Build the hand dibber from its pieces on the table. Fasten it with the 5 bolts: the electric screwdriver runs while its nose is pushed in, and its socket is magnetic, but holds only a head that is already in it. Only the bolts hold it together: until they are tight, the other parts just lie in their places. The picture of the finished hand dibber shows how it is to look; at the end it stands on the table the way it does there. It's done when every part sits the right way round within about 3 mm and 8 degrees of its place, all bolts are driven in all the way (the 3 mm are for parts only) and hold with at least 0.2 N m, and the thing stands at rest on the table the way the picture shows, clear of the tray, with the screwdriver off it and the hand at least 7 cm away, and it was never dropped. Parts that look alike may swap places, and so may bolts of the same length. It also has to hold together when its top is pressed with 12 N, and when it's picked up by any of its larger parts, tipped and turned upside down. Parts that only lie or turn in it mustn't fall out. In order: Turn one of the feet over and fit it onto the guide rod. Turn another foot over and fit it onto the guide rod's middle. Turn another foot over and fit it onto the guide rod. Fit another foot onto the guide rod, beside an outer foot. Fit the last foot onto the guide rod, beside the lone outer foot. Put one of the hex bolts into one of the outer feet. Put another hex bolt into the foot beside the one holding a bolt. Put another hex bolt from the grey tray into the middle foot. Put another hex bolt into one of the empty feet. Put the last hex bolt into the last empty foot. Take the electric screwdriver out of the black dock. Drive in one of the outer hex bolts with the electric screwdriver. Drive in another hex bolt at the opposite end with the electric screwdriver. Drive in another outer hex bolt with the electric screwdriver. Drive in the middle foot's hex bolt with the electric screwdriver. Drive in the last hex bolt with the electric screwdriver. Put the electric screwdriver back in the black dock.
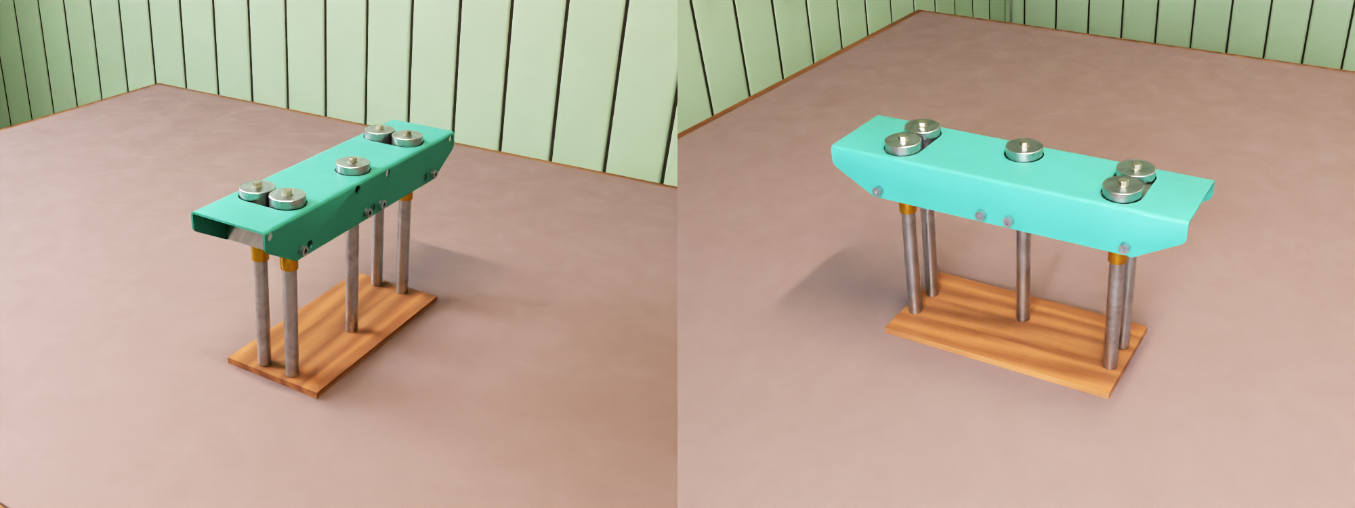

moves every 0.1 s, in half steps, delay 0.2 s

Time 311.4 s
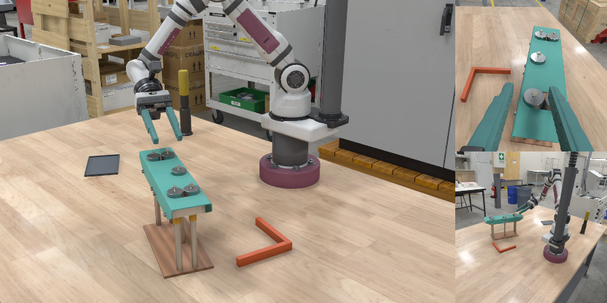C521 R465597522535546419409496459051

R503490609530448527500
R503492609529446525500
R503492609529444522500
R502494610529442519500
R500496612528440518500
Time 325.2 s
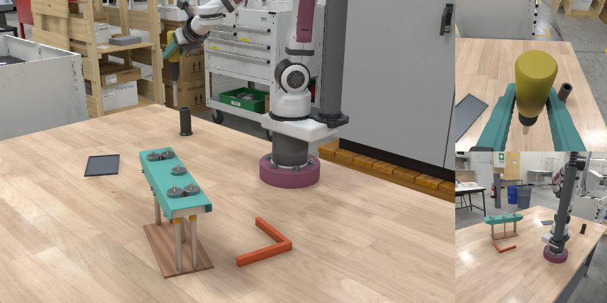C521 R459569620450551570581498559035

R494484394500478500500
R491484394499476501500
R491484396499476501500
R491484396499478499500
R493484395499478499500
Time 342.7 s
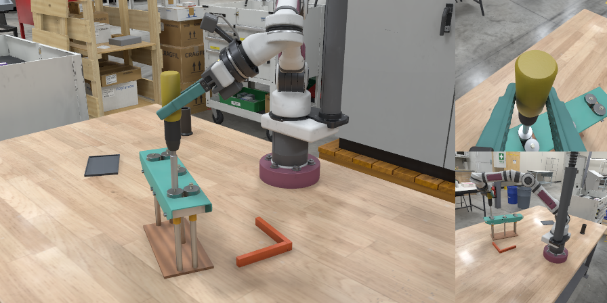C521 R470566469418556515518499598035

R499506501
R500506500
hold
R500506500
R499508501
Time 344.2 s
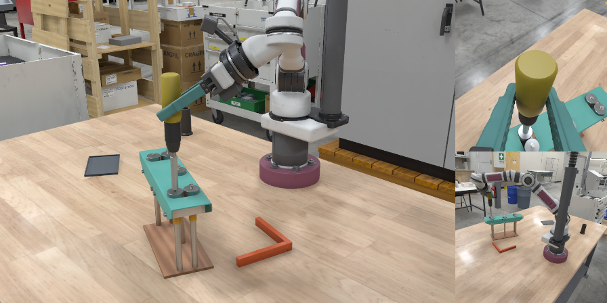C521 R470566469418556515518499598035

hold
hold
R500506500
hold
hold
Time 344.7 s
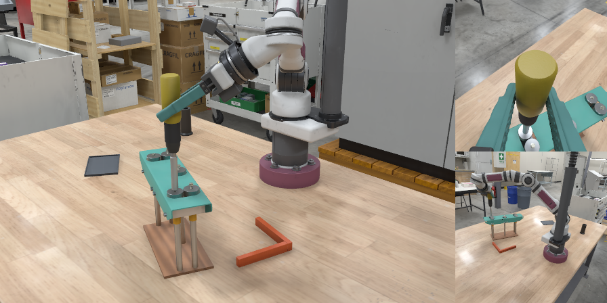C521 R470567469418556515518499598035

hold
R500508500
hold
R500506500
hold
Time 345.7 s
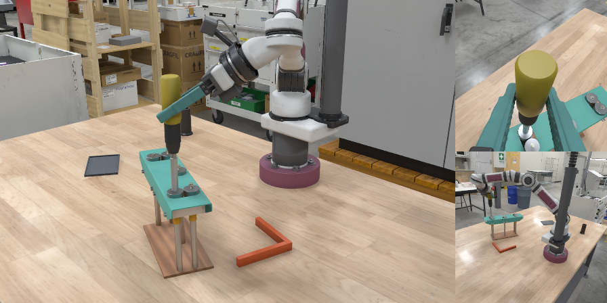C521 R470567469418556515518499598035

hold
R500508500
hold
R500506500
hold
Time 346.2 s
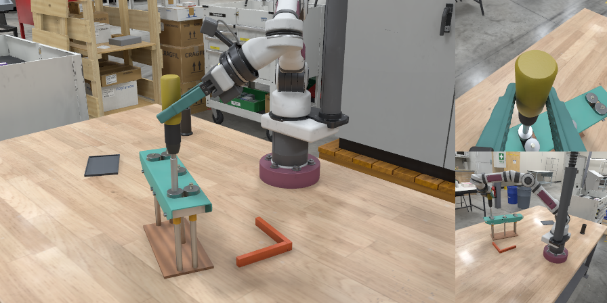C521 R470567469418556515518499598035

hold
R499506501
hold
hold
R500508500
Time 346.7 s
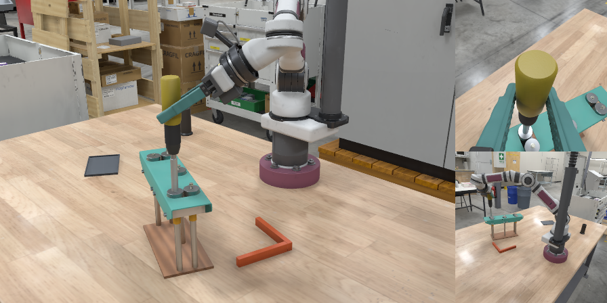C521 R470568469418556515517499598035

hold
R500506500
hold
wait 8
R500502500
R500492500
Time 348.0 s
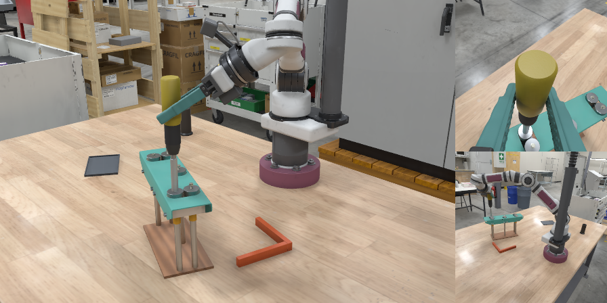C521 R470568469418556516518499598035

R500482500
R500474500
R505468506501506501500
R519470515501514501500
R526482519500518500500
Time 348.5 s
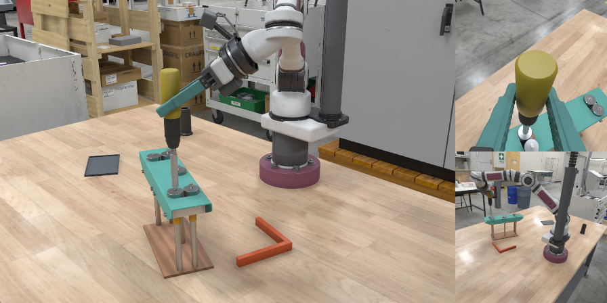C521 R470564469419556516518499598035

R526498517499518501500
R517508512500514503500
R508506506
hold
hold
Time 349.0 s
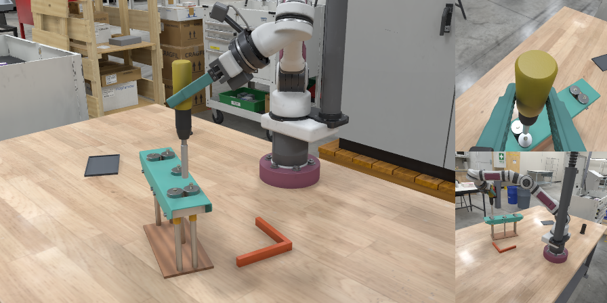C521 R475562473421555526531499595035

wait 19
R501500499
R507504499
R511506498
R511506498
R510508499
R506508500
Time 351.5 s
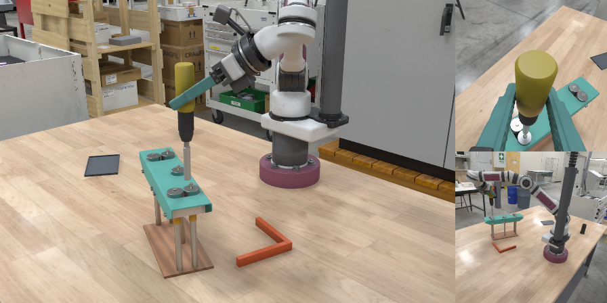C521 R476563473421555527531499595035

R503506500
R500508500
R500508500
R500510500
hold
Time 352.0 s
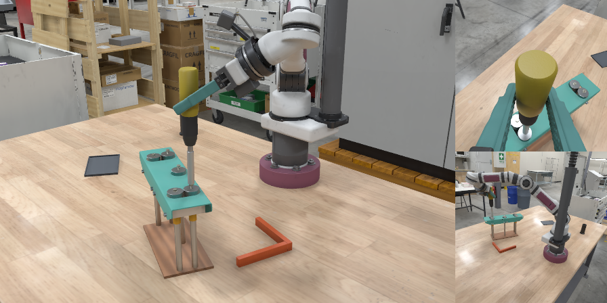C521 R478565472421555527531499595035

R499504501501500499500
hold
R499506501
hold
hold
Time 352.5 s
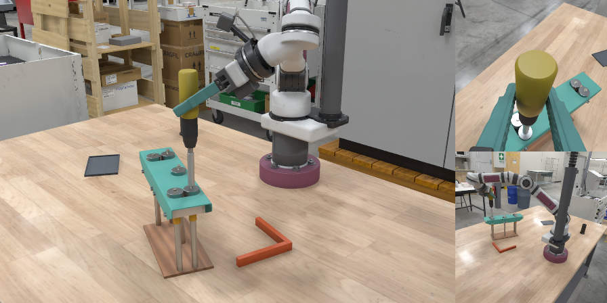C521 R478565472421556526531499595035

hold
R501506501
hold
hold
R499506501
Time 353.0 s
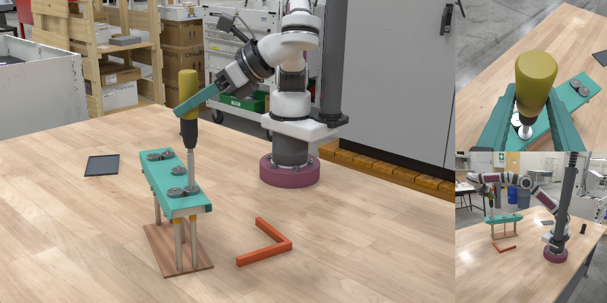C521 R478566472421556526531499595035

hold
hold
hold
R500508500
hold
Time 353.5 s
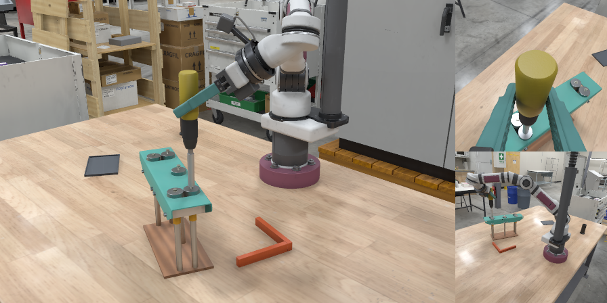C521 R478566472421555526531499595035

hold
R500504503
hold
R499506501
hold
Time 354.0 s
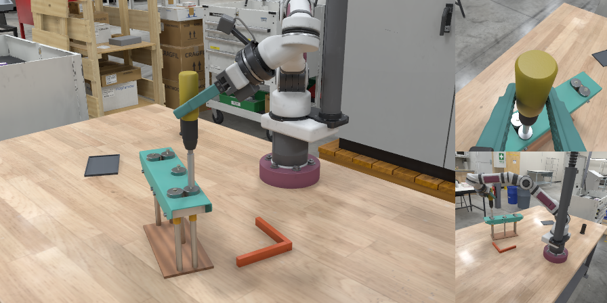C521 R478566472421555526531499595035

hold
R501506501
hold
hold
R499506501
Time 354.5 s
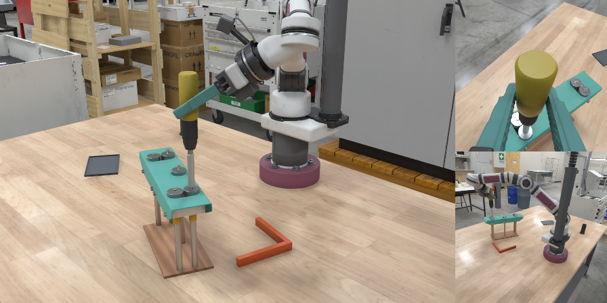C521 R478566472421555526531499595035

hold
hold
R501508501
hold
hold
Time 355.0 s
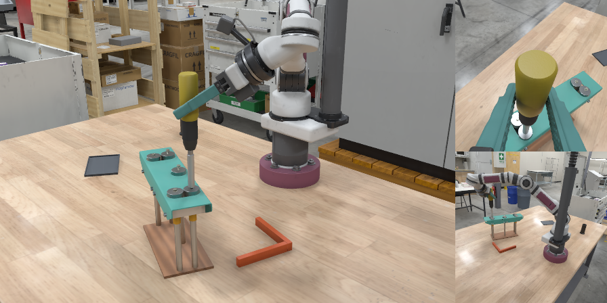C521 R478567472421556526531499595035

R499504501
R499506501
hold
hold
hold
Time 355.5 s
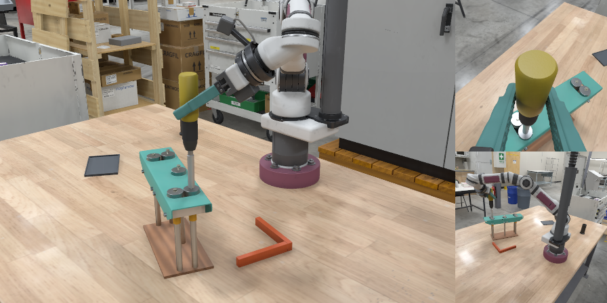C521 R478567472421555526531499595035

R501506501
hold
hold
R499508501
hold
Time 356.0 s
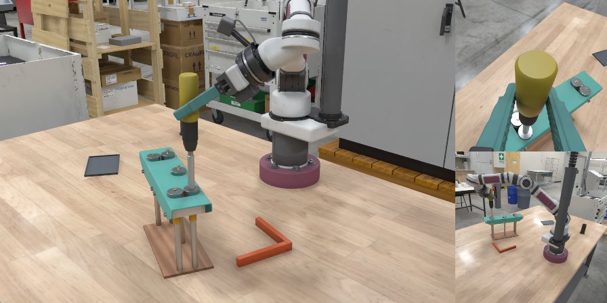C521 R478567472421555526531499595035

hold
hold
hold
hold
hold
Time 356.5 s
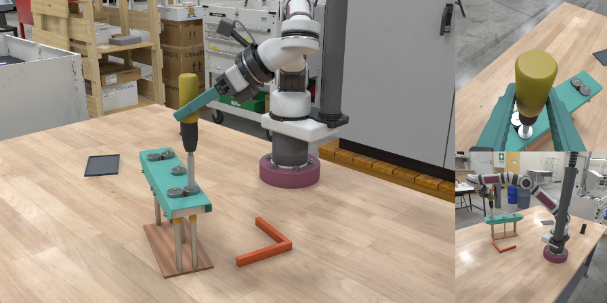C521 R478567472421556526531499595035

hold
R501506501
R501508501
hold
hold
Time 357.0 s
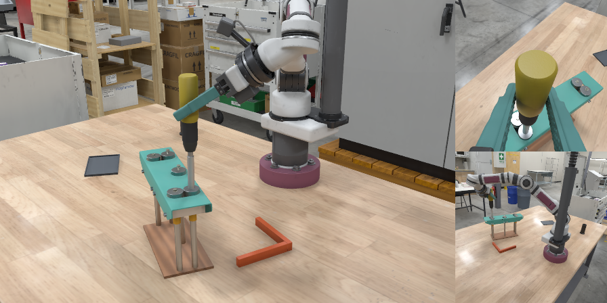C521 R478567472421555526531499595035

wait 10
R500500503
R500490503
R500480503
R499472501
R497468508
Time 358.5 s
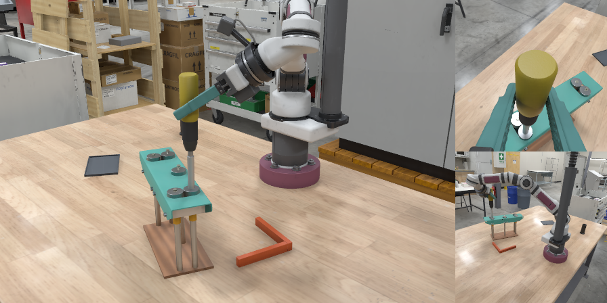C521 R478567472421555526531499595035

R489470526500504503500
R480476549500508500500
R471486568500512500500
R467496579500514500500
R467500582500514500500
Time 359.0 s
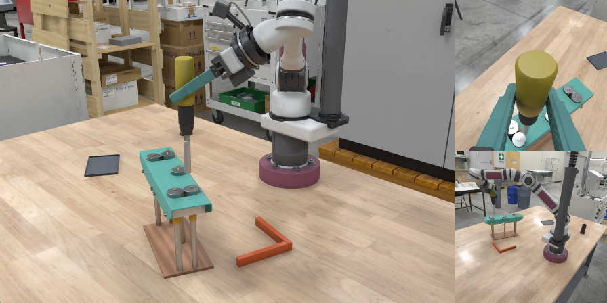C521 R475560478422556528533499594035

R472502570501512499500
R481508547501508499500
R492510527500506500500
R497506511
hold
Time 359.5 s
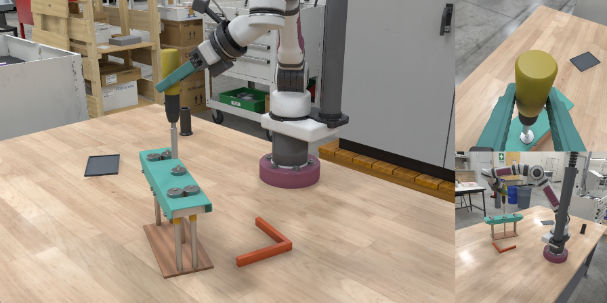C521 R468561495425556536542499591035

R500500500
hold
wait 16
R503500500
R507502496
R513504493
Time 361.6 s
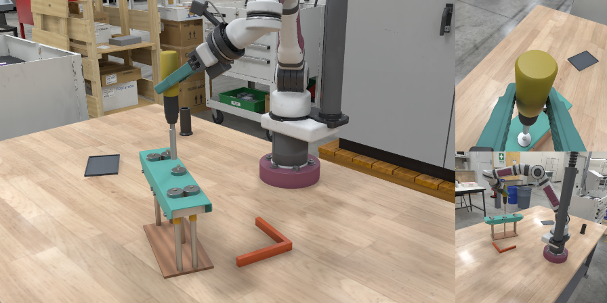C521 R467562497425556537543499590035

R513506493
R510508496
R504508499
R501506499
R500506500
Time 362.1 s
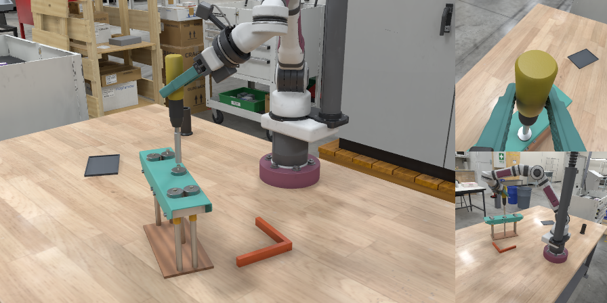C521 R470563495425556537543499590035

R500506500
R500506500
R501508499
hold
hold
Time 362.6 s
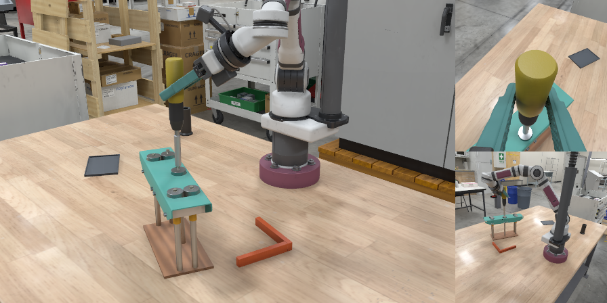C521 R470565495425555536543500590035

hold
R501506501
hold
hold
hold
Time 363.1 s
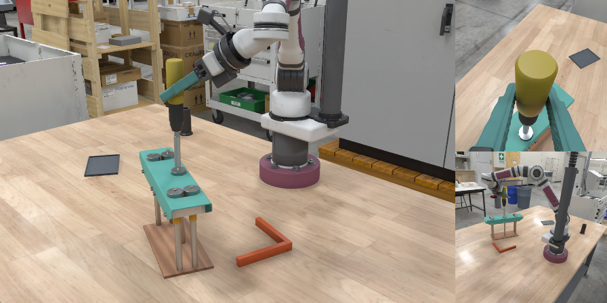C521 R470565495425555536543499590035

R501504501
R501506501
hold
R500504500
hold
R500506500
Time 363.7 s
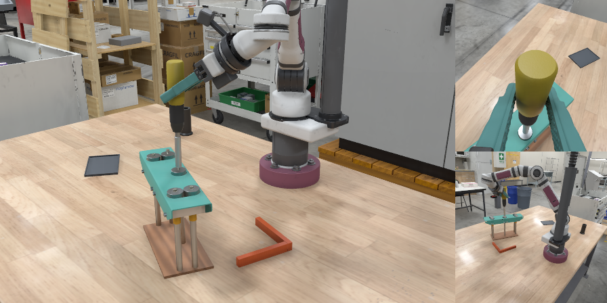C521 R470566495425555536543499590035

hold
hold
hold
hold
R500506500
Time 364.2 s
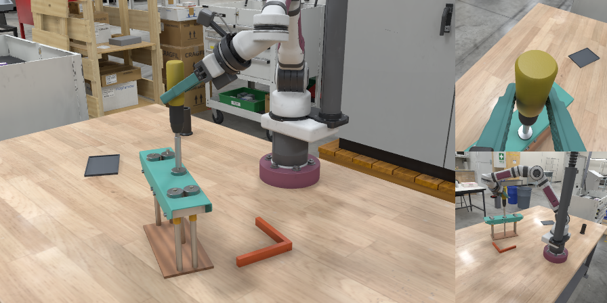C521 R470566495425555537543499590035

hold
hold
hold
hold
hold
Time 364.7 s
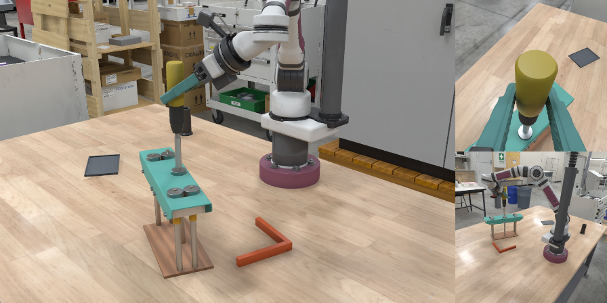C521 R470566495425555537543499590035

R500506500
hold
hold
hold
hold
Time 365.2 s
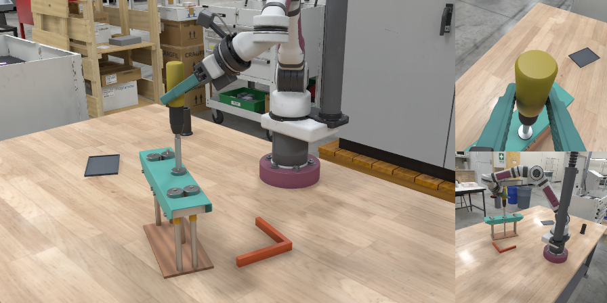C521 R470566495425555537543499590035

hold
R500506500
hold
hold
hold
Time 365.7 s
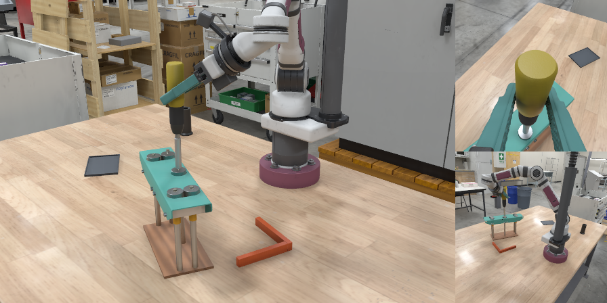C521 R470567495425555537543499590035

hold
R500506500
hold
hold
hold
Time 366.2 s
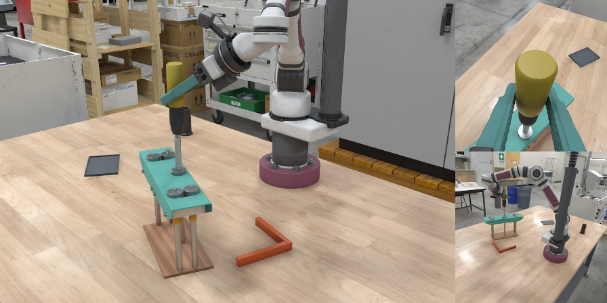C521 R470567495425555537543499590035

hold
hold
R500506500
hold
hold
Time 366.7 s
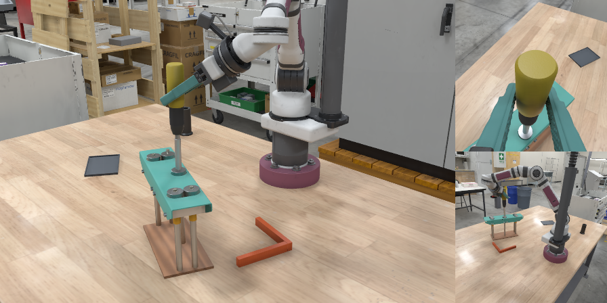C521 R470567495425555537543499590035

hold
hold
hold
R500506500
hold
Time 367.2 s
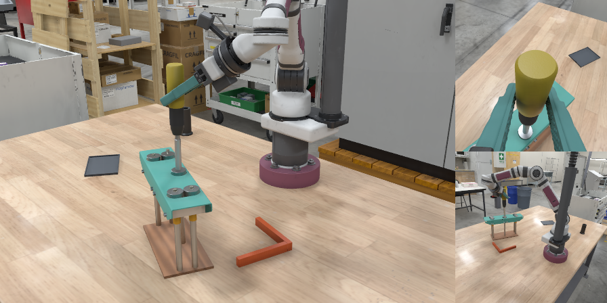C521 R470567495425555537543499590035

hold
hold
hold
R501506501
hold
